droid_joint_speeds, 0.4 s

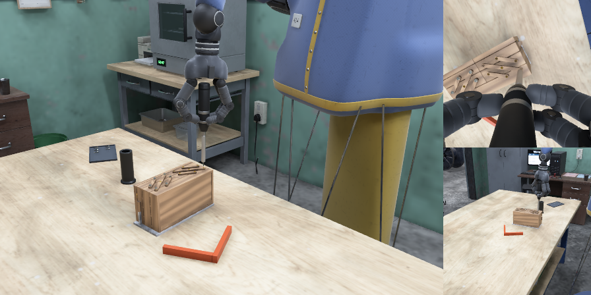R joints 111 10 -106 124 -68 5 30, 540 114 246, 8 5 -100, -99 11 -7, 16, tips 0 -24 159, 15 18 158, -15 11 160. Torso joints 713. Base. Camera 939 1100 593, -39 -85 -37, -91 41 0

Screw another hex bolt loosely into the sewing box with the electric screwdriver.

[-0.02, -0.01, -0.01, 0.00, 0.00, -0.02, 0.01, 0.99, 0.000, 0.000, 0.000, 0.000, 0.000, 0.000, 0.000, 0.000, 0.000, -0.001, 0.000, 0.000, 0.000]
